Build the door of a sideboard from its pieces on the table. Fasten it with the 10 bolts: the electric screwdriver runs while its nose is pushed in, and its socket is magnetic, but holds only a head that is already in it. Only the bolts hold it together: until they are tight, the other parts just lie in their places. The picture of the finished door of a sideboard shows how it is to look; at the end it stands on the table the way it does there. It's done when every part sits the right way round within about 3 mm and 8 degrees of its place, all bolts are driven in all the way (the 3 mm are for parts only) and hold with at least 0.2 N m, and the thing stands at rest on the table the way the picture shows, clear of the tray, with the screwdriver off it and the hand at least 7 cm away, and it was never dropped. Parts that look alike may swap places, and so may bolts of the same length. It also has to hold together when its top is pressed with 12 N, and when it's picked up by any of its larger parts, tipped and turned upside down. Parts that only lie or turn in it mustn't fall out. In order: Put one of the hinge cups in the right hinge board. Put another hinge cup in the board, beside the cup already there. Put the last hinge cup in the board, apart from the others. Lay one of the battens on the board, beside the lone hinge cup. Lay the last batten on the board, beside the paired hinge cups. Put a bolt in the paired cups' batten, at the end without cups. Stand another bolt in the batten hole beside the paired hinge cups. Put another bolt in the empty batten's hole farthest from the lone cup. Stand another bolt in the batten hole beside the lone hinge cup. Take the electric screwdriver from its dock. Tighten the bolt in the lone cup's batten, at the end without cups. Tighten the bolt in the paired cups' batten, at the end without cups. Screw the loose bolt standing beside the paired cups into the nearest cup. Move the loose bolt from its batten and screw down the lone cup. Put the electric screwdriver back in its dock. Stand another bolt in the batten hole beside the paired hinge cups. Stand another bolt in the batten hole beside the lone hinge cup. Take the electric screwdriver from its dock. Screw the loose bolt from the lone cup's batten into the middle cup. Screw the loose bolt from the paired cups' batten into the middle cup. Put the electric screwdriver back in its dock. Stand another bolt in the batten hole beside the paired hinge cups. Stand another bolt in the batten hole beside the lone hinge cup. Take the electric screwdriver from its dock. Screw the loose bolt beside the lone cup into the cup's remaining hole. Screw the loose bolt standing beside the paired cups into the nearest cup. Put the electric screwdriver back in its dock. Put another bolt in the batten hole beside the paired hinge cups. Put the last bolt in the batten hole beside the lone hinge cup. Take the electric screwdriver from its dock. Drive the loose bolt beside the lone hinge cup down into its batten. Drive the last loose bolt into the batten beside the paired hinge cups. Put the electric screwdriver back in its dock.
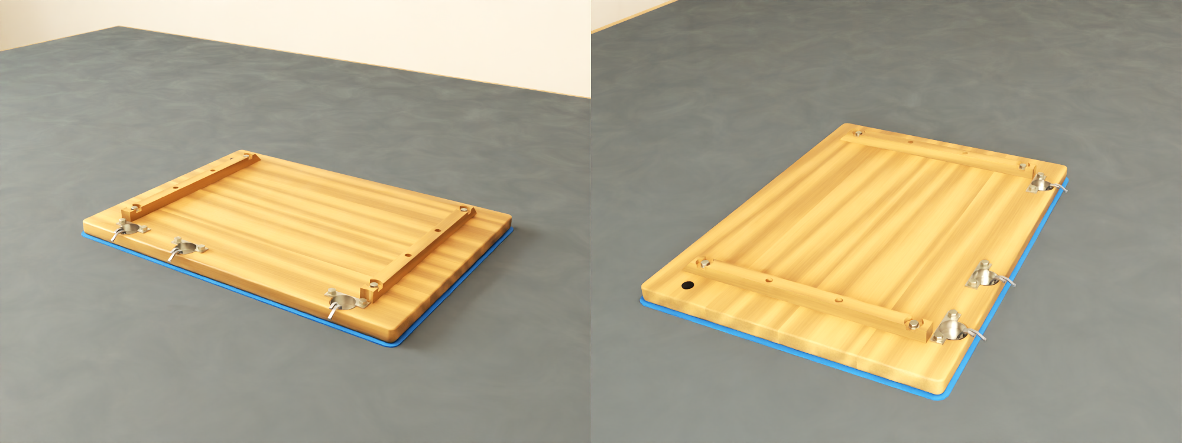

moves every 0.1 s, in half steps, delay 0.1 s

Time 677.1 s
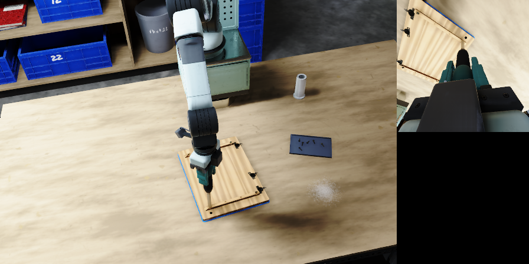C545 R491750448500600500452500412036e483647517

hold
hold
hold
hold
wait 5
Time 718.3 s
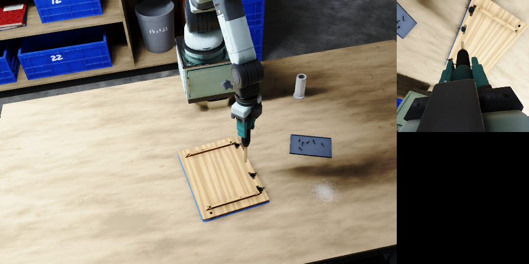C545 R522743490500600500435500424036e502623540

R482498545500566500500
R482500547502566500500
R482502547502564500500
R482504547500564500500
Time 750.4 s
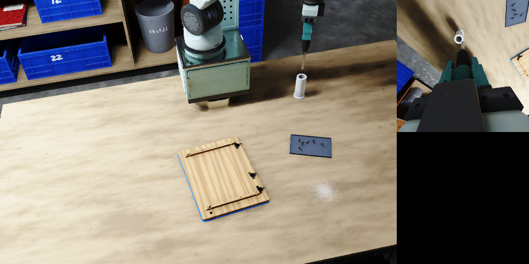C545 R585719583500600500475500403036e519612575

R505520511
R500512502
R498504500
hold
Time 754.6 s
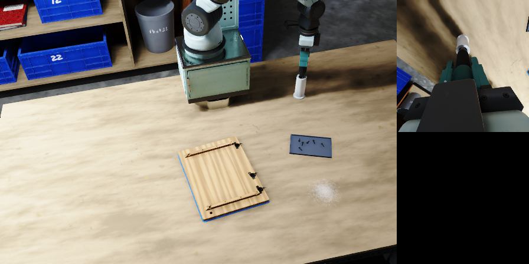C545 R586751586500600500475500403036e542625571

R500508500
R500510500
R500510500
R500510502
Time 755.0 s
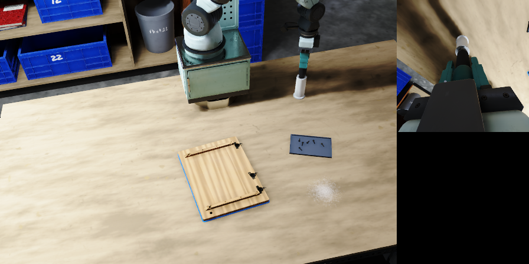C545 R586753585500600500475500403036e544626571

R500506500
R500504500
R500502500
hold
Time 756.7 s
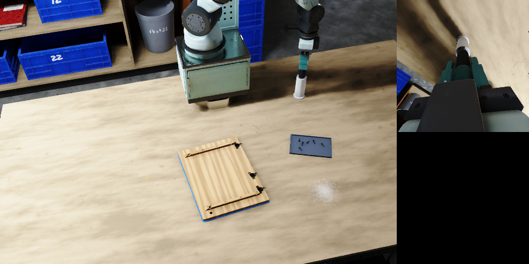C545 R586755586500600500475500403036e545626573

hold
hold
hold
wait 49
R500494500
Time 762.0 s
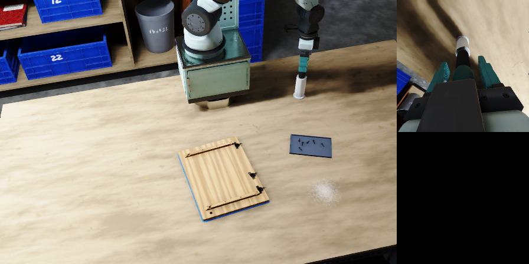C545 R586755586500600500475500403062e545626573

R500486500
R500474500
R500462502
R500448502
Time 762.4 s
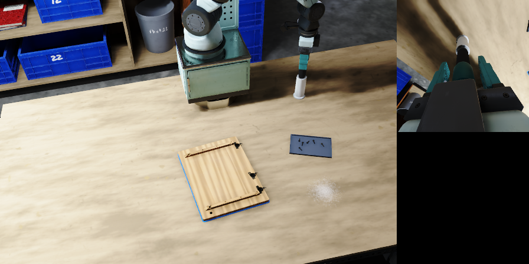C545 R586751586500600500475500403062e543625573

R500438500
R500434500
R500434502
R501436494500504500500
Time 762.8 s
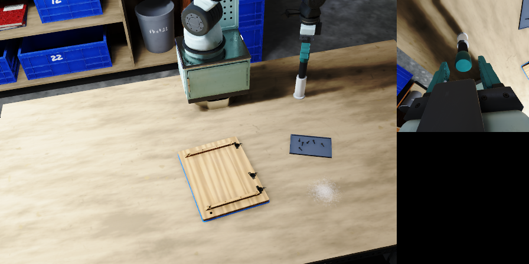C545 R586738586500600500475500403062e534619574

R501438477500510500500
R502460454500522500500
R506488429498536500460
R507518416498544500460
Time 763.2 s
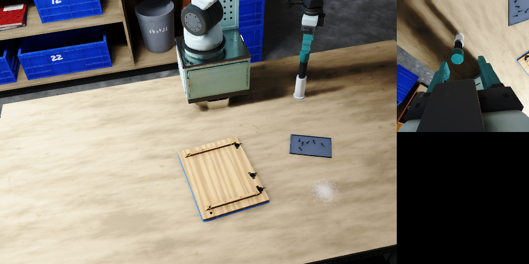C545 R586727579501600499464500407062e525614575

R507538414498546499460
R507550418498544499460
R507556418498542499466
R508560420498538499500
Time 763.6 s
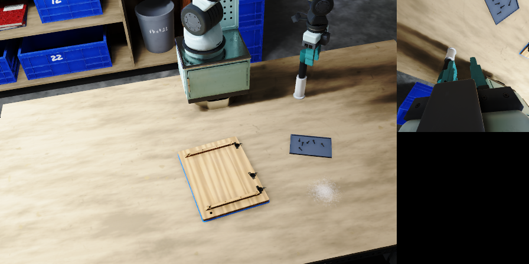C545 R588736561501600498435499424023e529618569

R507560426498536499500
R505562427498536499500
R505564427497536497500
R507566426497534497500
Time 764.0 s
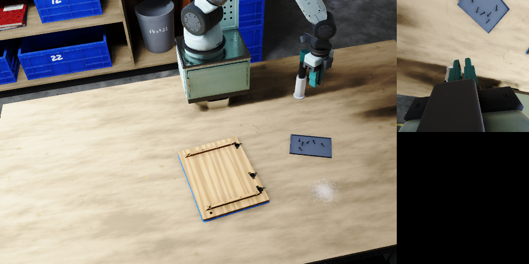C545 R589749546501600496417498444011e538625561

R508566428498534499500
R508568428498532499500
R508570430497532497500
R509570434497530497500
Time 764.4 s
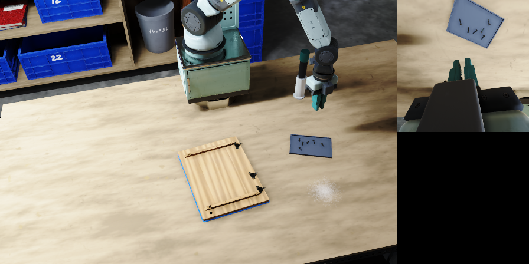C545 R590763530501600495406499465011e546636553

R508568439498528499500
R506564447498524499500
R504556458498518499500
R500550467500510498500
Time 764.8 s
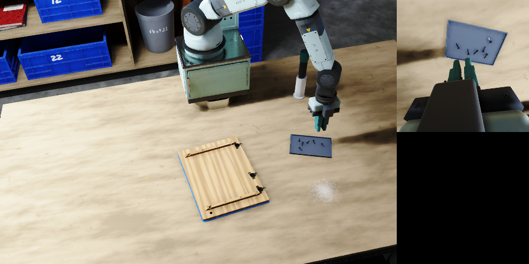C545 R592777518501600493401499484011e553649545

R501542477500504498500
R499532488
R500522492
R499512496
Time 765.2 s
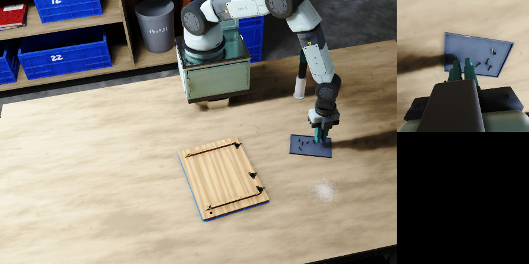C545 R592785514501600493401500487011e555657541

hold
hold
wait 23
R496504501504502501500
R487512507509502502500
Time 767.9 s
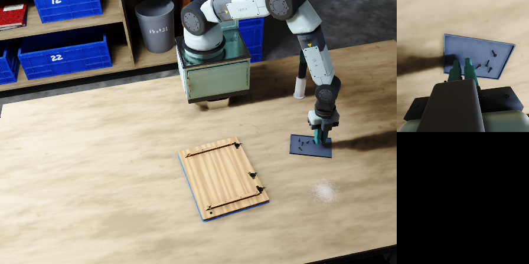C545 R592786514501600493401500487011e555658541

R484520510511502502500
R488526509508502500500
R493524504
R497516503
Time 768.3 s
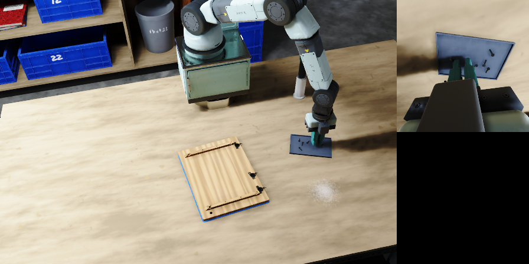C545 R589790515500600499401500489011e554661537

R500508500
hold
hold
R500502500500500500489
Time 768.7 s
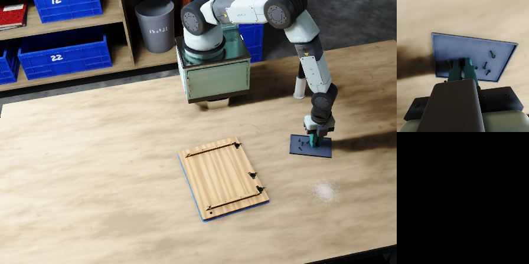C545 R589792515500600500401500489011e554662536

hold
hold
hold
hold
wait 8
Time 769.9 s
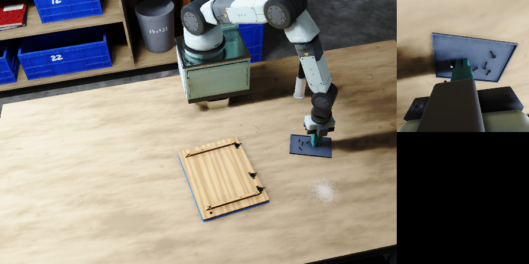C545 R589792515500600500401500489002e554662536

hold
R500498498500504500500
R500494498500512500500
R499494494500526500500
R498500490500540500500
R498504490500536500500
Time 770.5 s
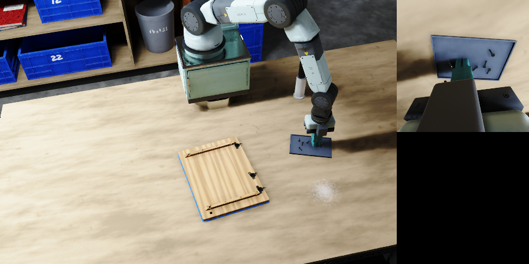C545 R589791515500600500400500498002e554662537

R499504496500520500500
R500502498
R500502498500502500514
R500502500500500500508
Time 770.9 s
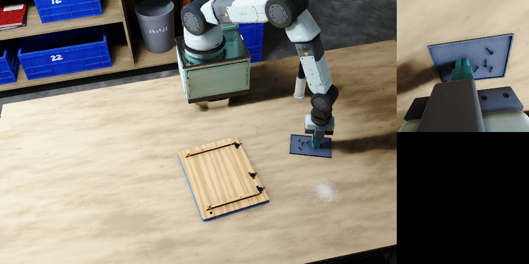C545 R589792513500600500401500515002e555663537

R500500500
hold
hold
hold
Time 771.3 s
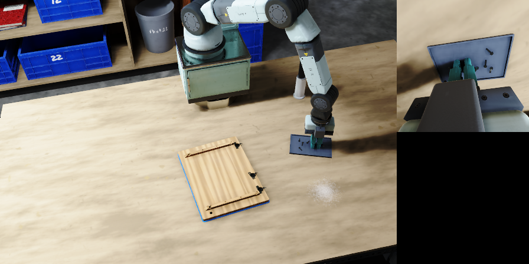C545 R589792513500600500401500515010e555663537

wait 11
R500498502
R499496504
R500496510498500500500
R501496512496500501500
R503496514494500501500
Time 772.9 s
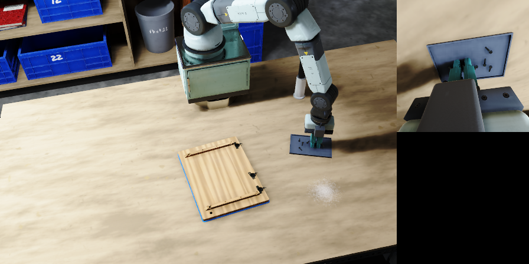C545 R588791514500600499401500515010e555662538

R505498513
R504500516496500501500
R501502514496500501500
R504504516496500501500
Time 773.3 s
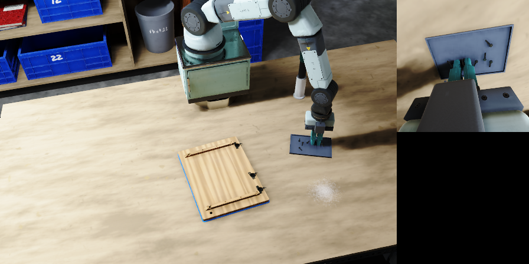C545 R589791517499600496401500515010e558660542

R503504514496500501500
R500504508
R499504506
hold
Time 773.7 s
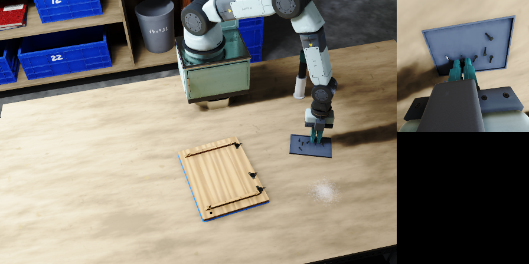C545 R590792520499600493401500515010e561660546

R500502502500500500490
hold
hold
hold
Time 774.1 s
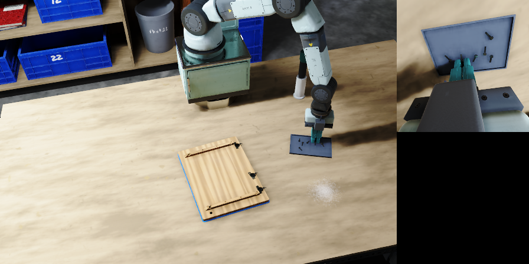C545 R590792520499600493401500515006e561660546

hold
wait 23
R500494500
R500482500
R492466494500496500500
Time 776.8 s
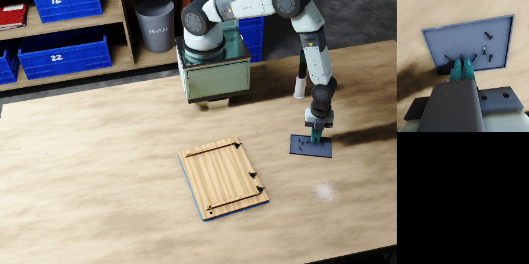C545 R590791520499600493401500515006e561660546

R482456486500488500500e468462487
R468460477501470504500
R455468467500452510500
R446476463500444518500
